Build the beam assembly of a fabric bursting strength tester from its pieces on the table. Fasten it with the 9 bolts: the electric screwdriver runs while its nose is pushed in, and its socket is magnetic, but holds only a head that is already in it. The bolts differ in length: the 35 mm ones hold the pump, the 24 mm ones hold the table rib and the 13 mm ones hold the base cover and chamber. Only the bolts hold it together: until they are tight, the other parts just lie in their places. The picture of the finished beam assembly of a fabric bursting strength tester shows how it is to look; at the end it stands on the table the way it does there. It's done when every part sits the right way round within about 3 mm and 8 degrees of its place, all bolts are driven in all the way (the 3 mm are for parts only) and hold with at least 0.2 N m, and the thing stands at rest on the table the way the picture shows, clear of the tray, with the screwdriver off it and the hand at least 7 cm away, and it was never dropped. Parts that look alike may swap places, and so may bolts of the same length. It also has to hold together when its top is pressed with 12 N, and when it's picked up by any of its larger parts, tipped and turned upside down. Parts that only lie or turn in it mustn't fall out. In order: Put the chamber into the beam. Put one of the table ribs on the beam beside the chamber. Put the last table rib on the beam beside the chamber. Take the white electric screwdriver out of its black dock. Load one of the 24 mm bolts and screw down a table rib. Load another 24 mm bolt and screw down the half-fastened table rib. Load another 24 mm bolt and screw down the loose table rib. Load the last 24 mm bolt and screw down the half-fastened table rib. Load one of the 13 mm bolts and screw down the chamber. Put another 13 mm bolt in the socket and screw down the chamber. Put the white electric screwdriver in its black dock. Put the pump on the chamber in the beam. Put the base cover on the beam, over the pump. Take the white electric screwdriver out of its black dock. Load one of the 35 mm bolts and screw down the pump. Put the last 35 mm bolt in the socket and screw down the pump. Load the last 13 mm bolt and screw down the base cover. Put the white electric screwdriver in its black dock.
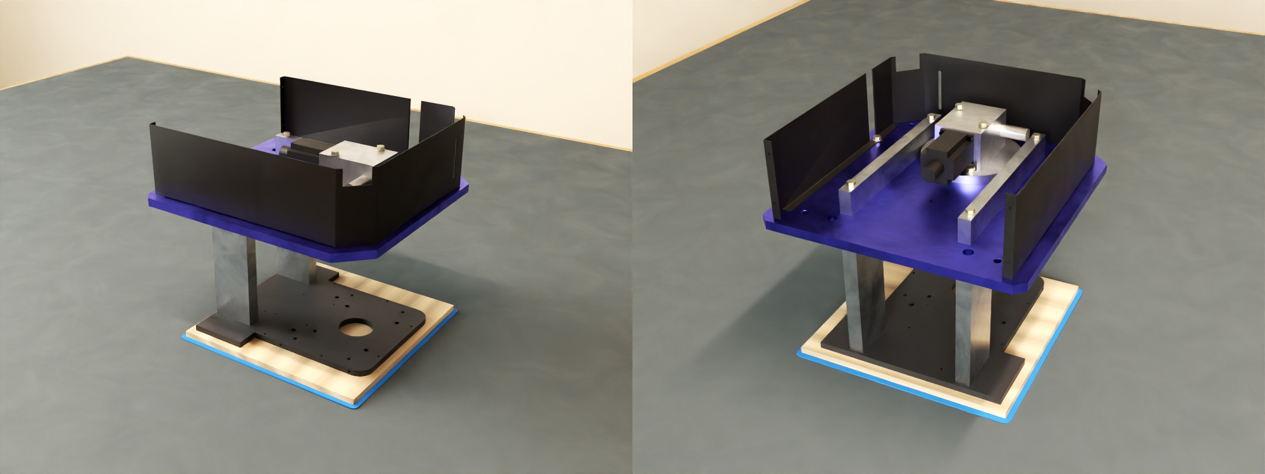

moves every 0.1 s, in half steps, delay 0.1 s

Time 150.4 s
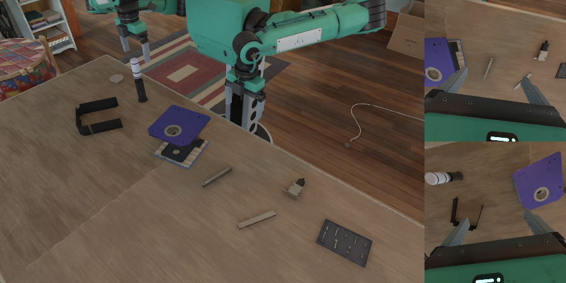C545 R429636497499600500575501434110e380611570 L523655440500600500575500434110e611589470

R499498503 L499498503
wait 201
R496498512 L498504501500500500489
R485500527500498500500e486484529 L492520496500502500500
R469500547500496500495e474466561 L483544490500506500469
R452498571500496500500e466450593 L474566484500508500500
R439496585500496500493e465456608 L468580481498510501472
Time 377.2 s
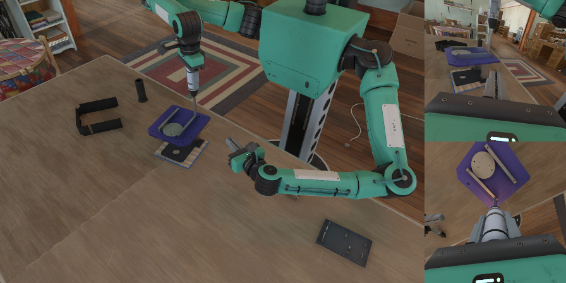C545 R480652473501600500452501587037e442604558 L511680433451508587587501549002e631680387

R500506500
hold
R501508502
hold
R501506502
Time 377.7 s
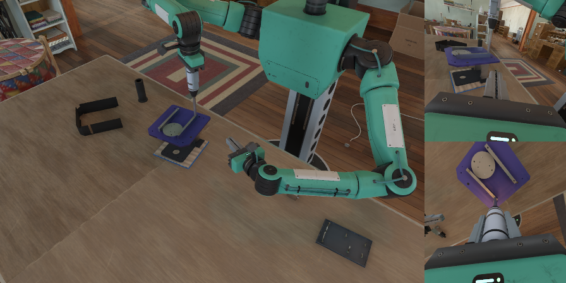C545 R480652473501600500452501587037e442604558 L511680433451508587587501549002e631680387

hold
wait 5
Re483580478
hold
hold
hold
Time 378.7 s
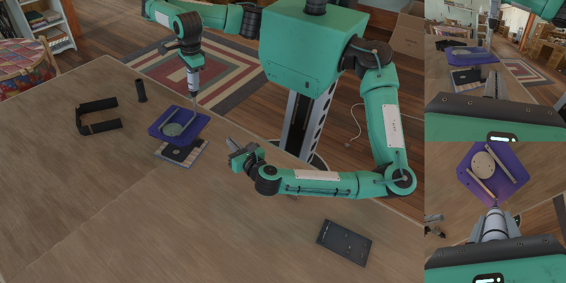C545 R480652473501600500452500588037e440614555 L511680433451508587587501549002e631680387

hold
hold
hold
hold
hold
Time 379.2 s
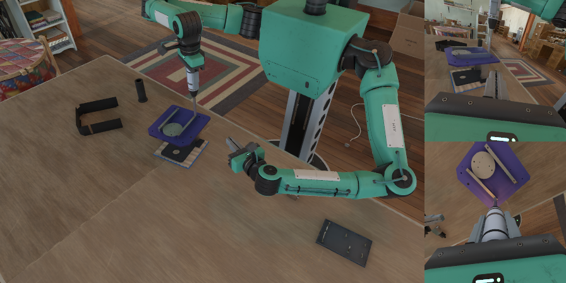C545 R480652473501600500452501588037e440614556 L511680433451508587587501549002e631680387

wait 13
R503496501
R503478501
R510462493
R521450481
R535456462
R547470444501500502500
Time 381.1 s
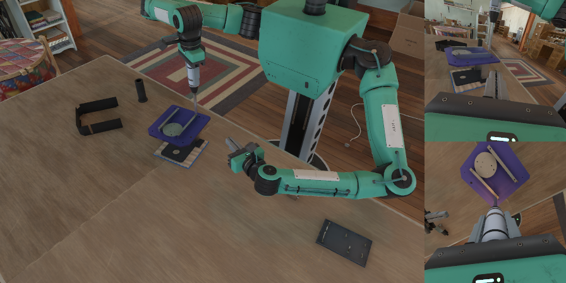C545 R482646471501600500452501588037e441611552 L511680433451509587587501549002e631680387

R557480430
R564480423
R565478422e533472403
R564476423
R560478425
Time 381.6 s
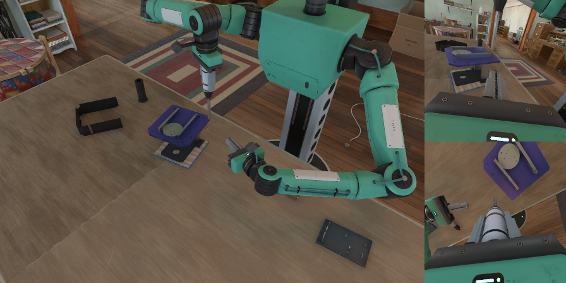C545 R496640453500600501452500588037e447604529 L511680433451508587587501549002e631680387

R560482428
R553486435
R542490448
R527498465
R513512484
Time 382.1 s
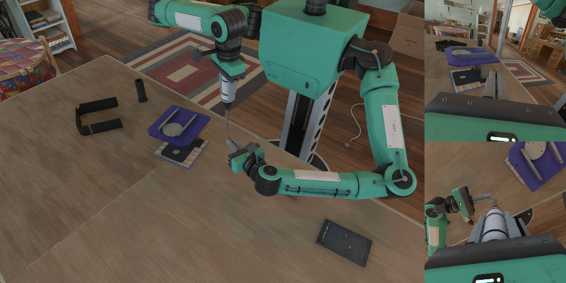C545 R510636434500600501452500588037e457599509 L511680433451508587587501549002e631680387

R505516497500500500500
R501508502
hold
hold
hold
L499498503
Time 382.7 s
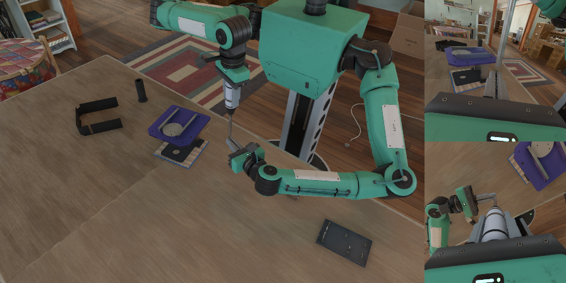C545 R512639432500600501452499588037e458600506 L511680433451508587587501549002e631680387

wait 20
R501502504
R501506504
R498504504
R499500503
R501502502
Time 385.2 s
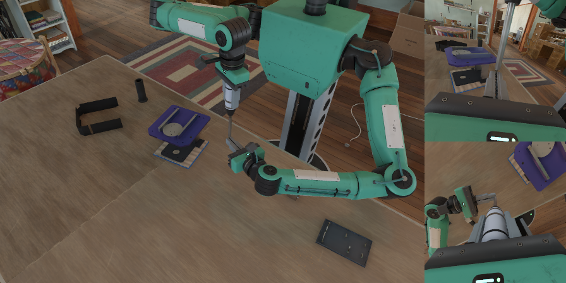C545 R512640432500600501452500588037e458601506 L511680433451508587587501549002e631680387

R504504502
R501504502
R499506503
R499508503
R499508506
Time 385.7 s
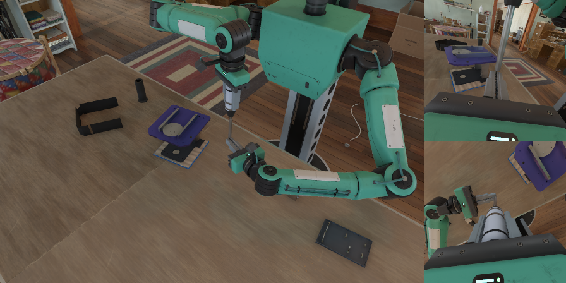C545 R512642432500600501452499588037e458601506 L511681433451509587587500549002e631680387

R498510504
R498510504
hold
hold
hold
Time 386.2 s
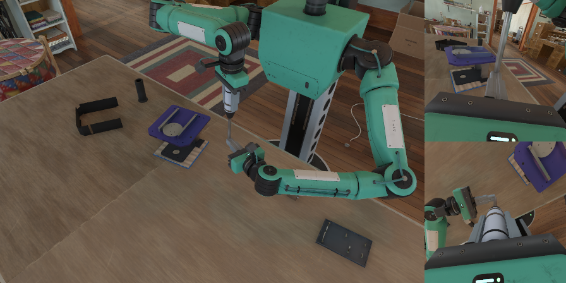C545 R511643432500600501452499587037e458602506 L511680432451509587587501549000e631680387

hold
R502500503
R502496503
R501494502
R502494503
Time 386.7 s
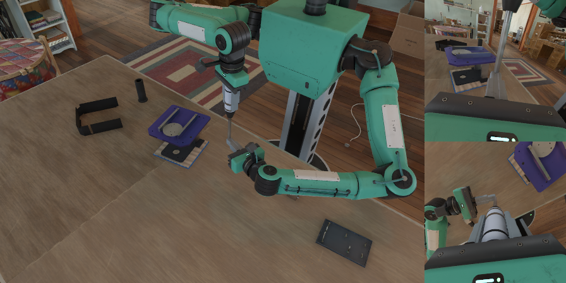C545 R512643432500600501452499588037e458602506 L511680433451509587587501549000e631680387

R502496503
hold
hold
hold
hold
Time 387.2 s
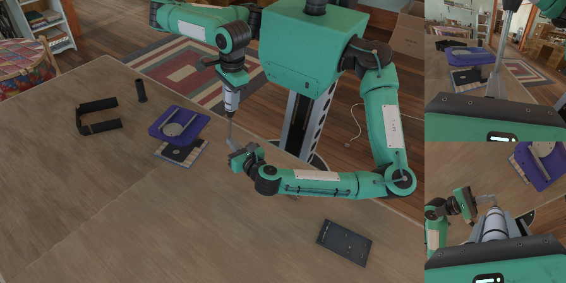C545 R512642432500600501452499588037e458602506 L511680433451509587587501549000e631680387

hold
hold
hold
hold
hold
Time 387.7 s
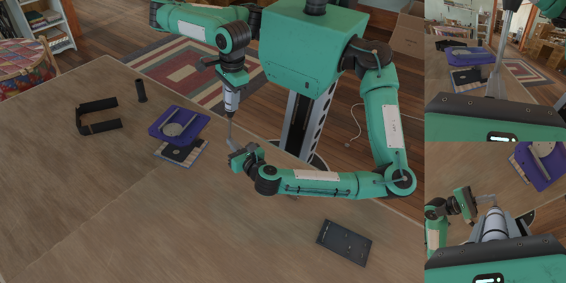C545 R512642432500600501452499588037e458602506 L511680433451509587587501549000e631680387

hold
hold
hold
hold
hold
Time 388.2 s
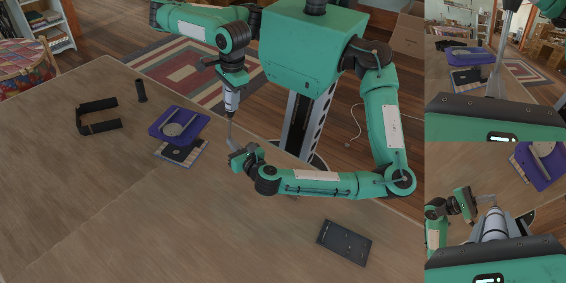C545 R512642432500600501452499588037e458602506 L511680433451508587587501549000e631680387

hold
hold
hold
hold
hold
hold
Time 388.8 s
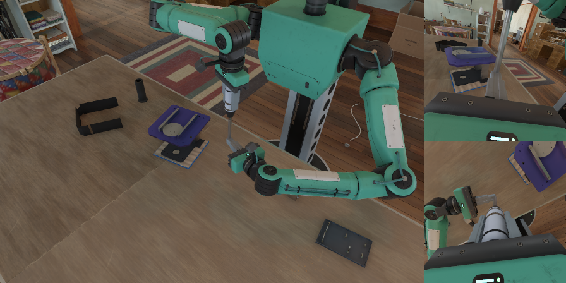C545 R512642432500600501452499588037e458602506 L511680433451508587587501549000e631680387

hold
hold
hold
hold
hold
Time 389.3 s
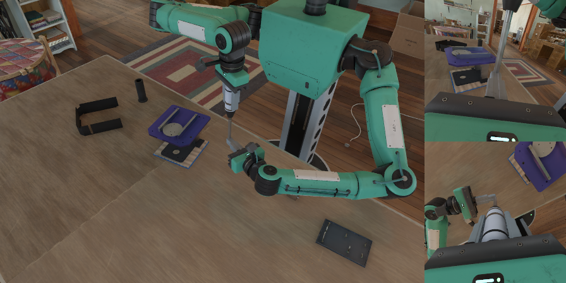C545 R512642432500600501452499588037e458602506 L511680433451508587587501549000e631680387

hold
L501498502500500500514
L501498502500500500512
hold
hold
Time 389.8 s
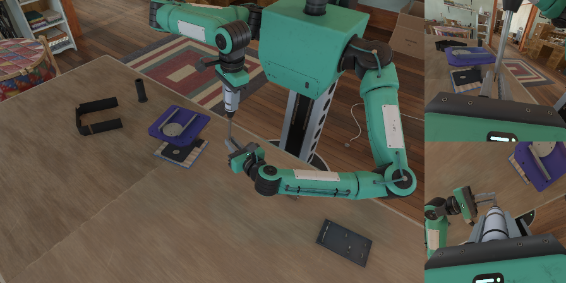C545 R512642432500600501452499588037e458602506 L511680433451508587587501549012e631680387

hold
hold
R496496508 L505498497
R482494524 L518498483497502502500e511490495
R466492542 L530500470490504510500
R448492562 L540506463474506522500
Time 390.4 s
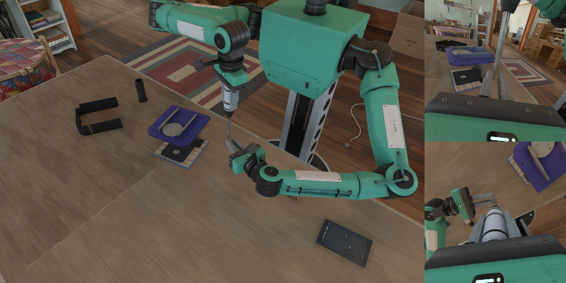C545 R510642434500600501452499587037e456602508 L513680431452509587587501549012e632679387

R434494574 L545510462462510533500
R424492580 L546512464456512539500
R422490582 L544514468455514540500
R426490579e470512598 L544512468453516541500e528486495
R425492578500500500500 L544510468453518541500
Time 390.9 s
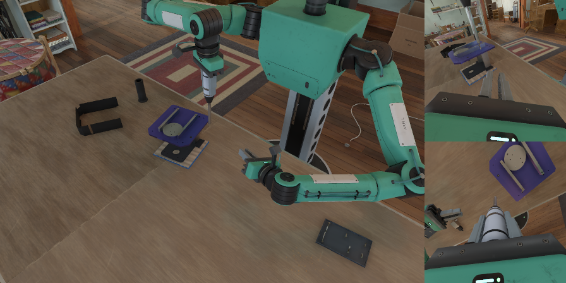C545 R493641452500600500452500588037e446605530 L524683421454523586585540534012e641676386

R422492577 L544510468456520542500
R419492579 L544514468455522540500
R419494579 L545514470454524539500
R425496575 L545512470455526538503e528484498
R442496564500500500500 L543510471457528536500
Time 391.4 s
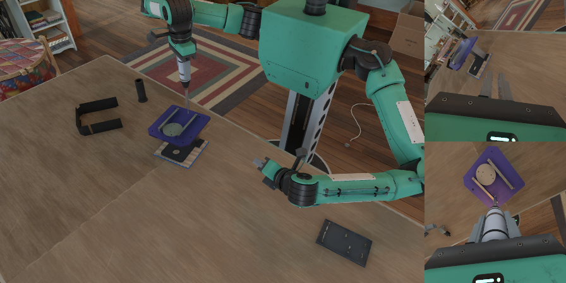C545 R472640472501600500452500588037e441610556 L535687412458542580565576494012e650673386

R458500548 L544510468457530536500
R476512528 L547512466457534536496
R492516513e500506514 L547514466459536535500
R501510504 L545514467459536532500
R503500501 L546514464458538531500
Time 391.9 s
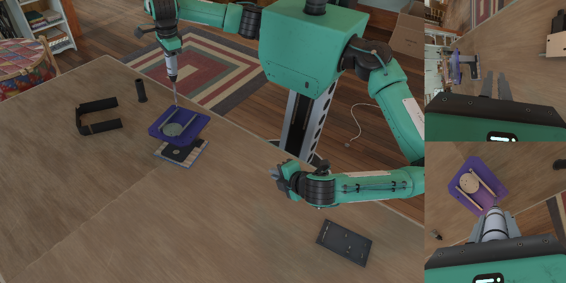C545 R462643483501600500452500588037e441614570 L547690403462559572529581449011e657670386

L546516464460540530500
L547516466461542529500
L547512466461544529503
L547508466462546526500
L548510467464548525496e522480500
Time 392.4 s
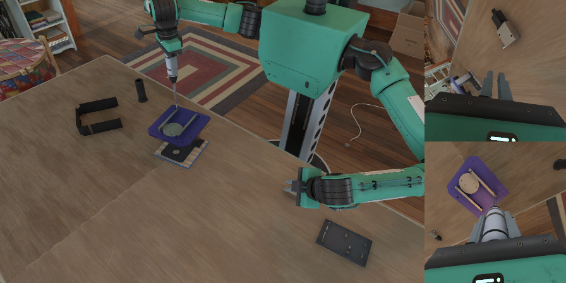C545 R462643483501600500452500588037e441614570 L558694393469573560484558420014e664667387

L548510467464548522500
L550512466466550521500
L547512466467550520500
L546512464466552518500
L546510464467554515500
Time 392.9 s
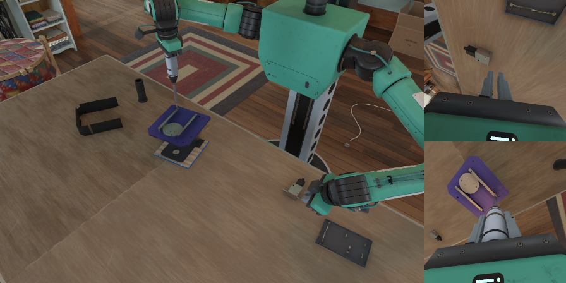C545 R462643483501600500452500588037e441614570 L571698384477585547440525424010e671662388

L544510465470554513500
L544510465470556513500
L547510466471558510500
L547508466471558507500
L546510464473558506500
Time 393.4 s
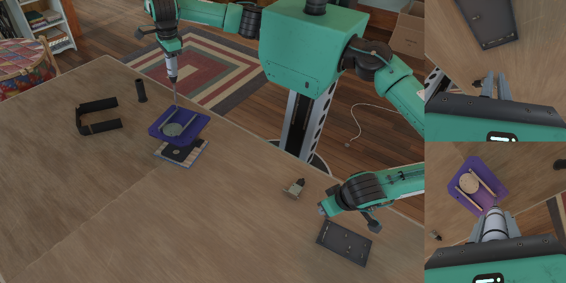C545 R462643483501600500452500588037e441614570 L583701374486594531408499461010e677658390

L545512462475558505500
L546512464477560501500
L545510467477560499500
L545508467477560499500
L545508467479558497500
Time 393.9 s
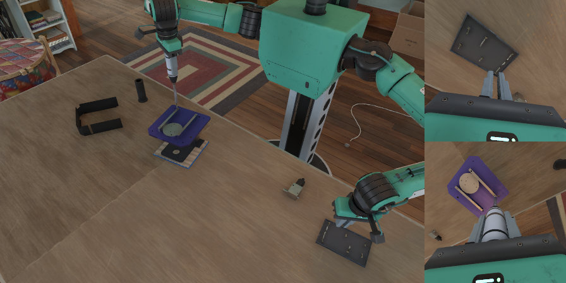C545 R462643483501600500452500588037e441614570 L594704364495599515401493515010e683654392

L539512469482554498500
L531516474484542498500
L518524488490524500500
L508524497
L501514502
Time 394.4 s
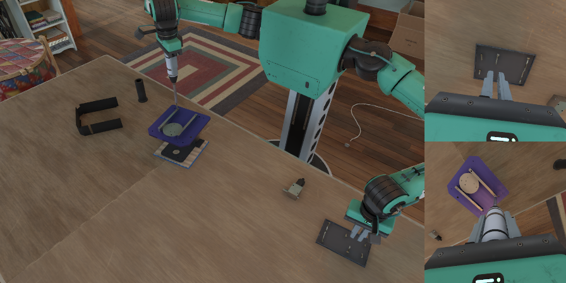C545 R462643483501600500452500588037e441614570 L603709357500600500416500554010e688651394

L501502502500500500500
hold
hold
L499498503
hold
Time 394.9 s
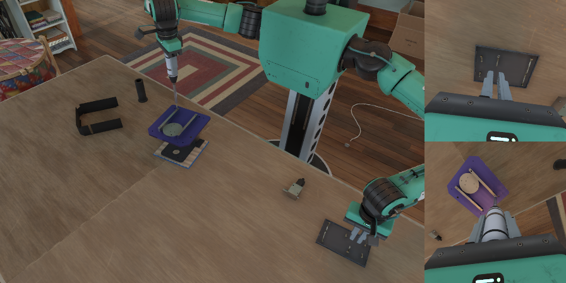C545 R462643483501600500452500588037e441614570 L604711357500600500417500555010e689652394

hold
hold
hold
hold
hold
hold
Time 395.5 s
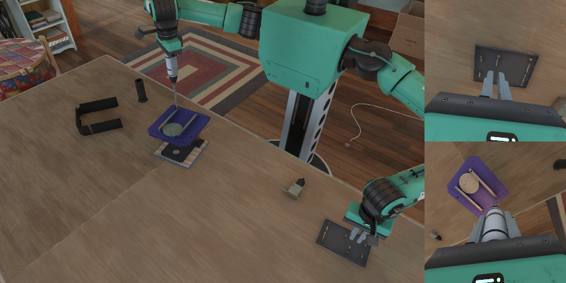C545 R462643483501600500452500588037e441614570 L603711357500600500417500555010e688652394

hold
hold
hold
hold
hold
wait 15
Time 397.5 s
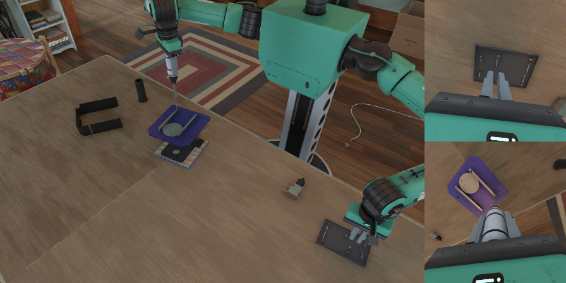C545 R462643483501600500452500588037e441614570 L603711357500600500417500555010e688652394

hold
hold
hold
hold
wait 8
L498504497500502500500
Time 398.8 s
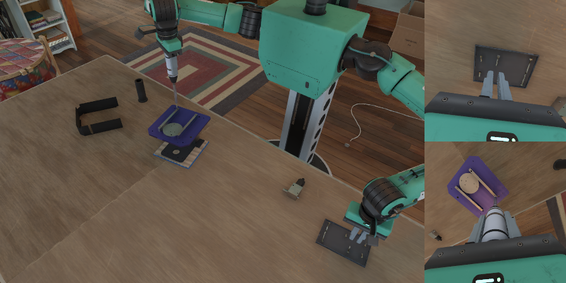C545 R462643483501600500452500588037e441614570 L603711357500600500417500555010e688652394

R501500502 L490516490
R503502501 L487528485498502501500
R503502501 L490534490498502501500
R501500502 L497530495
R502500503 L500522500
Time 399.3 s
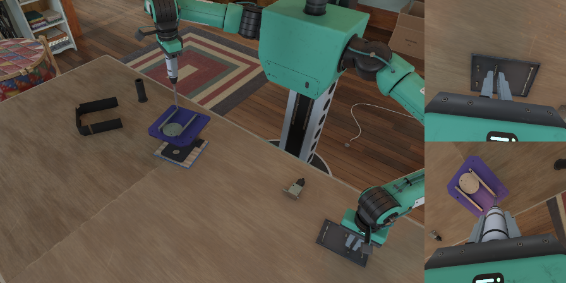C545 R462644483501600500452500588037e441615570 L601717354500600500418500557010e686655393

R502500503 L501514502
R501500502 L501510502e495500496
R500500500 L500506500
L500504500
R501498502 L501502502500500500503
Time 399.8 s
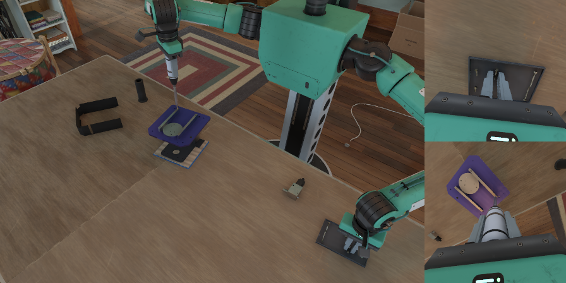C545 R462645482501600500452500588037e441615570 L601721354500600500417500557010e685656393

L501500502500500500503
R502498503 L501498502500500500497
R501498504
L501498502500500500490
R498496501
R500498500
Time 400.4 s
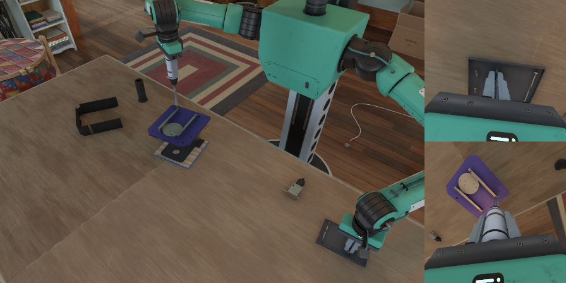C545 R462646483501600500452500588037e441616570 L601721354500600500417500557002e685656393

R501498502
R502498503
hold
hold
hold
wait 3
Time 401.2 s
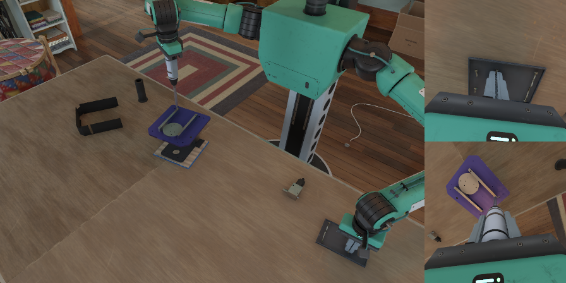C545 R462646483501600500452500588037e441616570 L601721354500600500417500557002e685656393

hold
hold
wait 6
R502502503 L499486503
R502508503 L497468507501496502500
R501512504 L490460514506486501500
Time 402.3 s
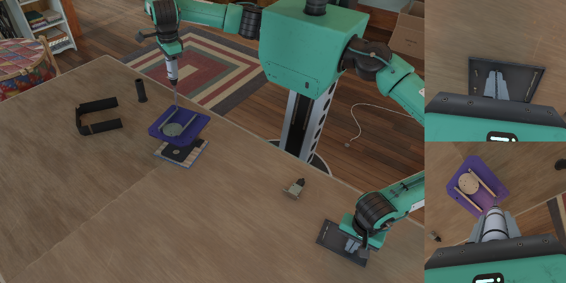C545 R462646483501600500452500588037e441616570 L601720354500600500418500557002e685656393

R501514504 L482464524510474500500
R502514503 L475474527513466501500
R501510502 L472482526513464501500
R501508502 L472486526513462501500
R501510502 L472486526514462503500
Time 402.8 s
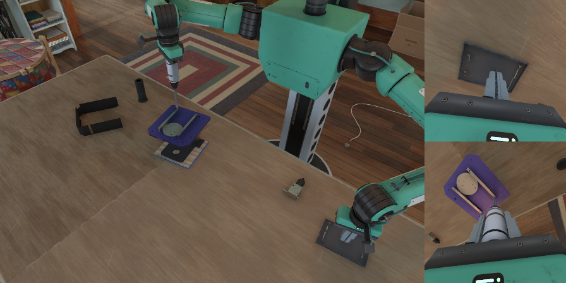C545 R462650483500600500452500588037e440617571 L596713359498600508407495536002e682656392

L471486525514464503500
L472490524513464501500
L472490526514464500500
L472490526514464500500
R502506499 L470488527515464497500
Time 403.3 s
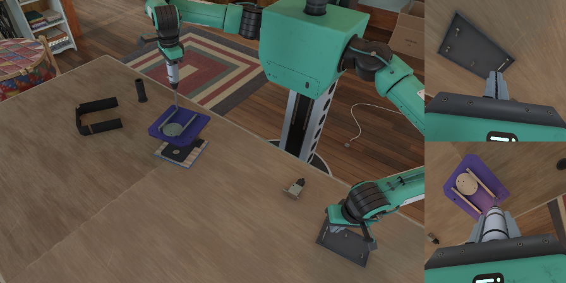C545 R462650483500600500452500588037e440617571 L589710365492598519400492501002e679659390

L473490528515464497500
L473490528515464497500
L475492527517464496500
L475490527517466496500
L474488525518466495500
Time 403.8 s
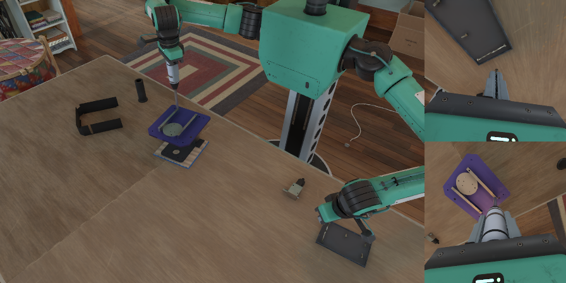C545 R462650483500600501452499588037e440617570 L581708372487595529405497468002e675662389

R498506501 L470486527518464495500
L470486527517466493500
L472486526519466492500e482504495
R500506500 L472486526519466492500
L472488526519468492500
